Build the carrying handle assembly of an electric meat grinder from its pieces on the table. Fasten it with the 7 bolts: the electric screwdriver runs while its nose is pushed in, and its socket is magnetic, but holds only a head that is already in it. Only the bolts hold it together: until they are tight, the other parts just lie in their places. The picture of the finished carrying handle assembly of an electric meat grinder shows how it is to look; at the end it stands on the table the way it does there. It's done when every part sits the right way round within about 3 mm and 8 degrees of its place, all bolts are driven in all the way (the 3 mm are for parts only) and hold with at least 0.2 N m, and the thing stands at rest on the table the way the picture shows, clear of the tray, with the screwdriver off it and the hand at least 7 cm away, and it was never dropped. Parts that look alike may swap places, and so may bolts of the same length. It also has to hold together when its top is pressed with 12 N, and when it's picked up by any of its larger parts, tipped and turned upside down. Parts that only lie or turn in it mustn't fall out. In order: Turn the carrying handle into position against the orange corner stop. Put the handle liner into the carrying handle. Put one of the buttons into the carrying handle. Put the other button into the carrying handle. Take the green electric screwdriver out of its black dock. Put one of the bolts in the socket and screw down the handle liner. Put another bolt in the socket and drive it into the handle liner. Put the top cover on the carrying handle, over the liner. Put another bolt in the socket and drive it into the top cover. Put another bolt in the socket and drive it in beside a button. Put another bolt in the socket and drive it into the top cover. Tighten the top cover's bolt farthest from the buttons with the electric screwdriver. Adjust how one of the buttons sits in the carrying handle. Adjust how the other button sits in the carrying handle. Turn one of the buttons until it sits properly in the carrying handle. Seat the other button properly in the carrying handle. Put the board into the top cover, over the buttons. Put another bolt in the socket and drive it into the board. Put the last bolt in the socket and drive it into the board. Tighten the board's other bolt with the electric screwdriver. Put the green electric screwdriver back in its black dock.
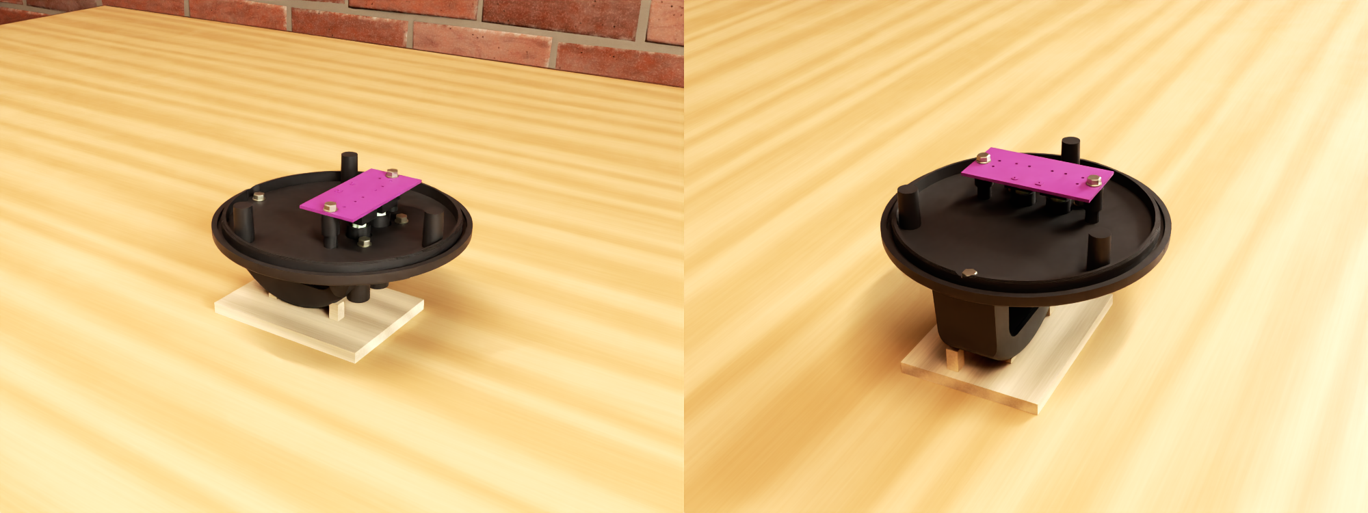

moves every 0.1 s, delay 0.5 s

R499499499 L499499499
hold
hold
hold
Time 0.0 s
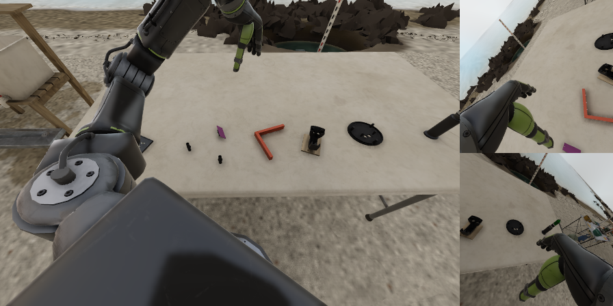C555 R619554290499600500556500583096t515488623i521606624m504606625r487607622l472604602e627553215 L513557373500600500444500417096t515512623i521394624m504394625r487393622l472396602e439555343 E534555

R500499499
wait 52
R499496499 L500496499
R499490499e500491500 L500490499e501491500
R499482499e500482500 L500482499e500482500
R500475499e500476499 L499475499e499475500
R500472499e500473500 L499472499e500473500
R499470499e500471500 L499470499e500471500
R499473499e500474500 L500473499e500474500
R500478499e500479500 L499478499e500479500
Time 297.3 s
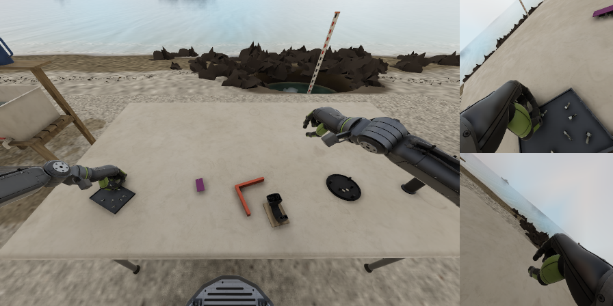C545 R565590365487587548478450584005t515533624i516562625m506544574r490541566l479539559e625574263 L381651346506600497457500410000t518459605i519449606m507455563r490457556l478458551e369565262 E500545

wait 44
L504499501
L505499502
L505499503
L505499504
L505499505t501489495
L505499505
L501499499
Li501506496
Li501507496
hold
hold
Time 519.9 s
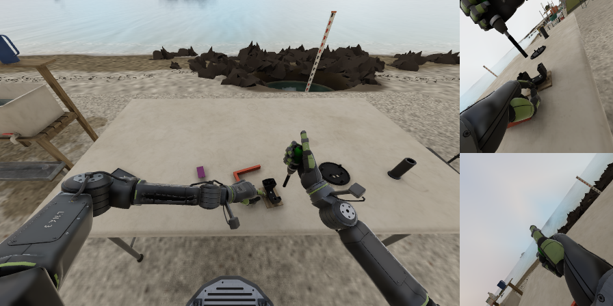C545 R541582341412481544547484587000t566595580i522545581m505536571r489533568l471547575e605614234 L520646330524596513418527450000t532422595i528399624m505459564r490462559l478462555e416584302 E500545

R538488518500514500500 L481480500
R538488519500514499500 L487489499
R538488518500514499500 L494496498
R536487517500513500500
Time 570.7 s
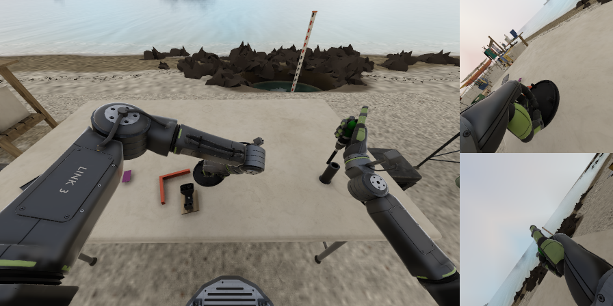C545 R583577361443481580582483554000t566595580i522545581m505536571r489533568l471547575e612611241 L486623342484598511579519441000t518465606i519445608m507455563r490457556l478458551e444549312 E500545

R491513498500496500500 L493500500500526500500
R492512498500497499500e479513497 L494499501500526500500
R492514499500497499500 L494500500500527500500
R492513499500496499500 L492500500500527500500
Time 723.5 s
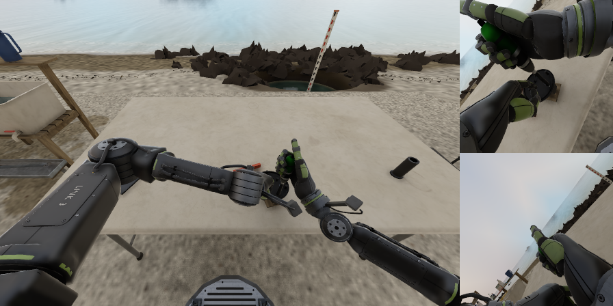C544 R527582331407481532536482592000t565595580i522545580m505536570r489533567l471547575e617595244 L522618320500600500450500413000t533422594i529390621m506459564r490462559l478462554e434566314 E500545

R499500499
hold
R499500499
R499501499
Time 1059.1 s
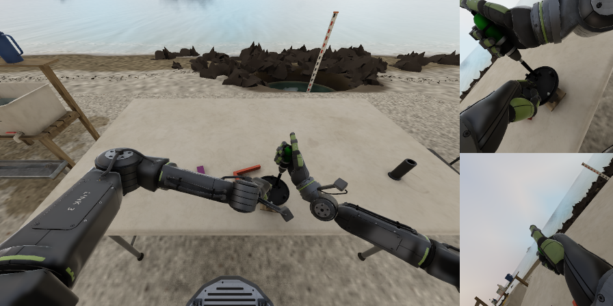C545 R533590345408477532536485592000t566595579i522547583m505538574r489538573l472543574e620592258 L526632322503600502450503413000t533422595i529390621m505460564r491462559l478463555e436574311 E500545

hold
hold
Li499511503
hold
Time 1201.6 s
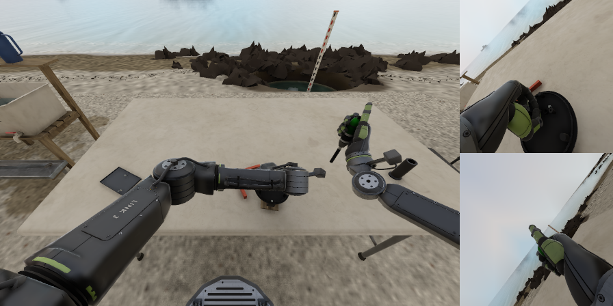C545 R585571363445480581583479551000t568594580i522547583m506536571r488535571l472543574e629575251 L537632341498600508523508403000t518461606i520449607m506456567r490459560l479460554e467578306 E500545

hold
hold
hold
hold
hold
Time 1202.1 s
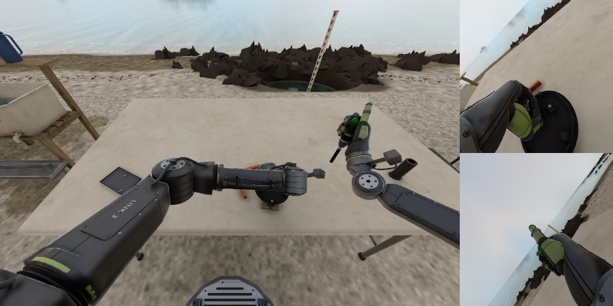C545 R585571363445480581583479551000t568594580i522547583m506536571r488535571l472543574e629575251 L537632341498600508522508403000t518461606i520449607m506456567r490459560l479460554e467578306 E500545

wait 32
L499498499
L499497499
L499496499
L498492500
L498488500
L498483499
L499480498
L500482498
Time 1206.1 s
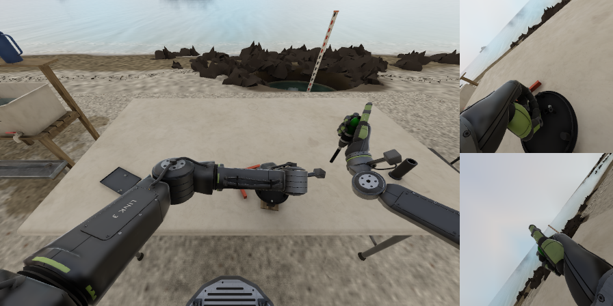C545 R585571363445480581583479551000t568594580i522547583m506536571r488535571l472543574e629575251 L537631341498600508522508403000t518461606i520449607m506456567r490459560l479460554e467578306 E500545

L499488498500501500500
L499493499
hold
hold
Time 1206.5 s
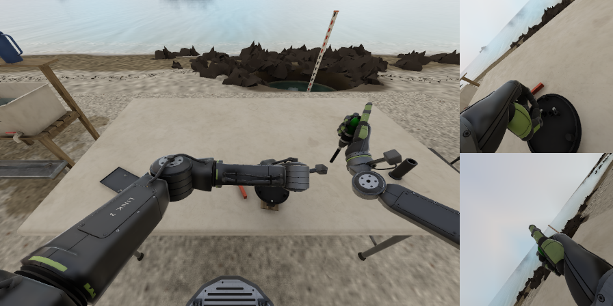C545 R585571363445480581583479551000t568594580i522547583m506536571r488535571l472543574e629575251 L537625341498600508522508403000t518461606i520449607m506456567r490459560l479460554e466575308 E500545

hold
hold
Lt500498500i500501500
Lt500503505i498494508
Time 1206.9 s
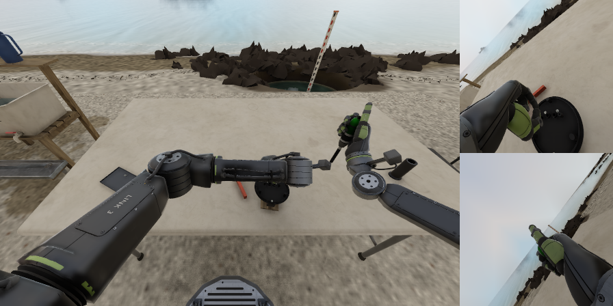C545 R585571363445480581583479551000t568594580i522547583m506536571r488535571l472543574e629575251 L537622341498600508521508403000t518461606i520449607m506456567r490459560l479460554e466574308 E500545

Lt499517516i496475518m500500502r500500501
Lt498537518i495455516m500499504r500500502l500500502
Lt498544511i497457507m500499504l501502503
Lt499533502i500474499m500500505r500500502
Lt499517498i501489498r500500502l500501503
Li501495499r500500502
Li500497499r500500502
Lt500501500r500500502
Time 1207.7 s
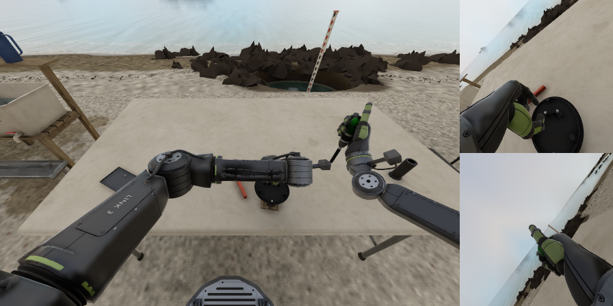C545 R585571363445480581583479551000t568594580i522547583m506536571r488535571l472543574e629575251 L537622341498600508521508403037t516487624i515414627m506456570r490459561l479460556e466574308 E500545

Lt500498500i500501500
L499498499500501500500t500489501i500512501
L499498499500504500500t500486501i500512500
L500499499500509500500t500487501i500510500
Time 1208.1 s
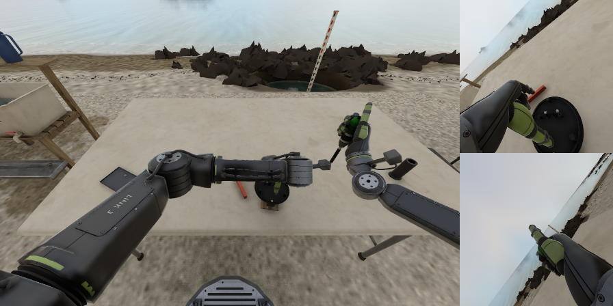C545 R585571363445480581583479551000t568594580i522547583m506536571r488535571l472543574e629575251 L537622341498600508521508403071t515511623i515395624m506456574r490459564l478461559e466574308 E500545

L500499499499515501500i500510500e488494505
L500498498499519501500i500513500
L500498498499520501500t500498498
L500499497499520501500t500492500i500511500
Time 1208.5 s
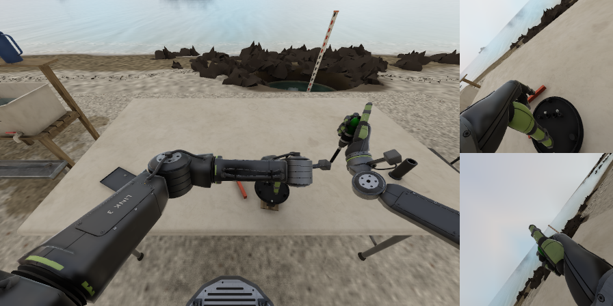C545 R585571363445480581583479551000t568594580i522547583m506536571r488535571l472543574e629575251 L537622341498600508520508402061t515507624i515404626m506456574r490459566l478461559e465574308 E500545

L501499498499520501500t500489500i500512500
L500501498499517500500t500489500i500512500
L499504498499512500500t500491500
L499506498500506500500t500490500i500506500
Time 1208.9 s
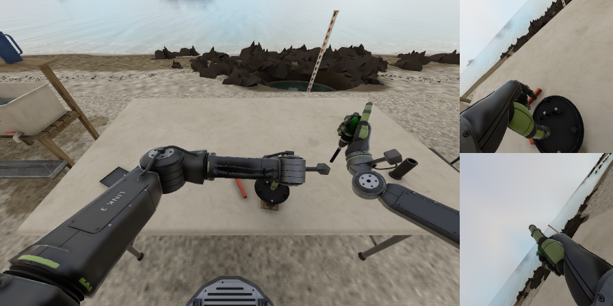C545 R585571363445480581583479551000t568594580i522547583m506536571r488535571l472543574e629575251 L537621341498600507497507400043t515496625i515419626m506456574r490459566l478461559e459571310 E500545

L500505499t500489500i500504500
L500503499t500488500
Lt500495499i500506499
Lt501489497i502513496m500500497r500500498l501499498
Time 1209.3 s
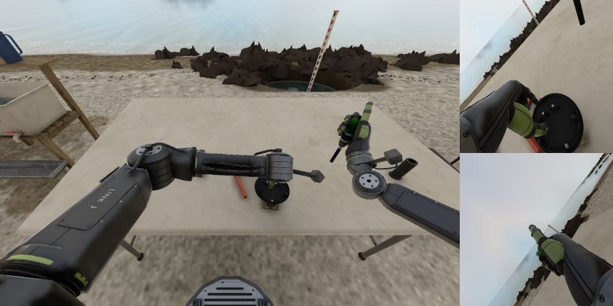C545 R585571363445480581583478551000t568594580i522547583m506536571r488535571l472543574e629575251 L538622341499600506471505405025t515484625i515433626m506456574r490459566l478461559e453571311 E500545

Lt500498500i500499500m500500501r500500501l501500500
Lm500500501l500500501
hold
hold
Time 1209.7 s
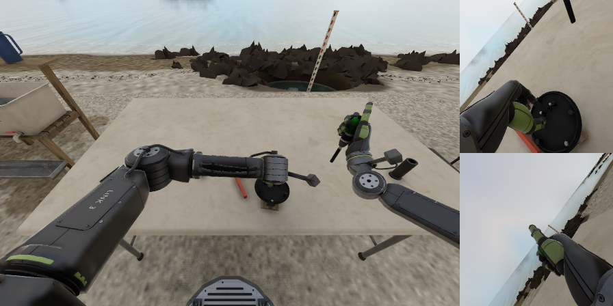C545 R585571363445480581583479551000t568594580i522547583m506536571r488535571l472543574e629575251 L538624340499600506468505406009t515471625i515438626m506456574r490459566l478461559e453572311 E500545

hold
hold
hold
hold
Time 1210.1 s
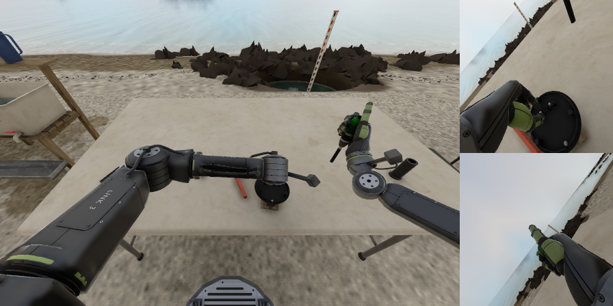C545 R585571363445480581583478551000t568594580i522547583m506536571r488535571l472543574e629575251 L538624340499600506468505406005t515468624i516439625m506456574r490459566l479461559e453572311 E500545

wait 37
L499500499
L498502499
L498504499
L498505499e500510497
L498505499
L498504499
L499502499
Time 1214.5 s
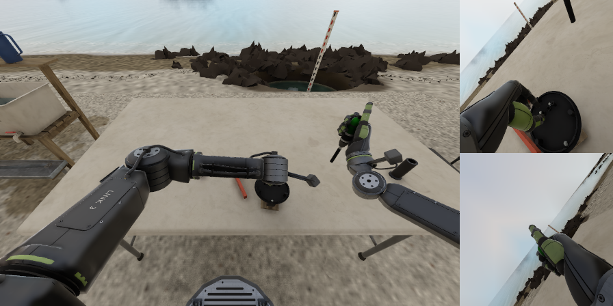C545 R585571363445480581583479551000t568594580i522547583m506536571r488535571l472543574e629575251 L538625340499600506468505405006t515469625i516438625m506456574r490459566l478461560e453573311 E500545

L499501499
L499500499500501500500
hold
L499499499500500500500
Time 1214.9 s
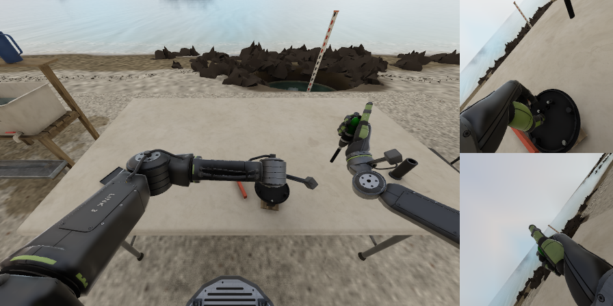C545 R585571363445480581583478551000t568594580i522547583m506536571r488535571l472543574e629575251 L538627340499600506468505405006t515469625i516438625m506456574r490459566l478461560e453576310 E500545

hold
hold
hold
hold
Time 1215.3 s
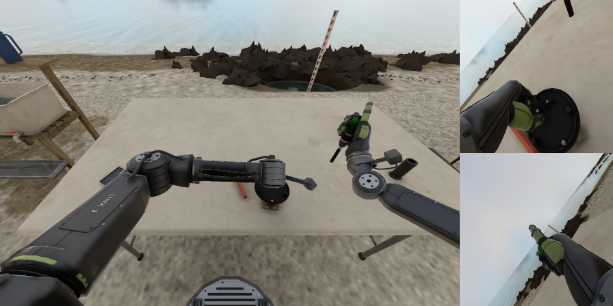C545 R585571363445480581583479551000t568594580i522547583m506536571r488535571l472543574e629575251 L538628340499600506467505406006t515469625i516438625m506456574r490459566l478461560e452576310 E500545

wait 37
L500499499
L500500499
hold
hold
hold
hold
hold
hold
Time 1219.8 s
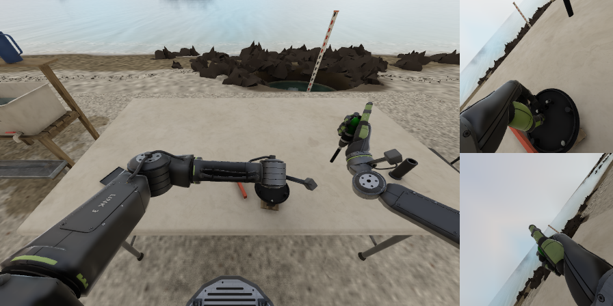C545 R585571363445480581583478551000t568594580i522547583m506536571r488535571l472543574e629575251 L538628340499600506467505406006t515469625i516438625m506456574r490459566l478461560e453576310 E500545

Lt500496500i500503500
Lt500494500i500504500
Lt500494500i500505500
L499500499t500494500i501505500
Lt500499500i501505500
Lt500496499i500503499m500500499r500500499l501500499
Li500502499m500500498r500500498l501500498
Li500501499m500500497r500500497
hold
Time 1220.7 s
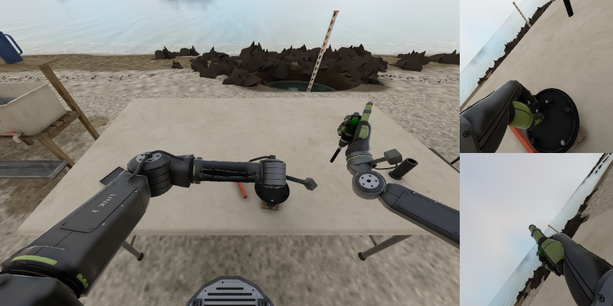C545 R585571363445480581583478551000t568594580i522547583m506536571r488535571l472543574e629575251 L538628340499600506467505406000t515464625i516442626m506456574r490459566l478461560e453576310 E500545

Lt501497499l500500499
Lr500500499
hold
hold
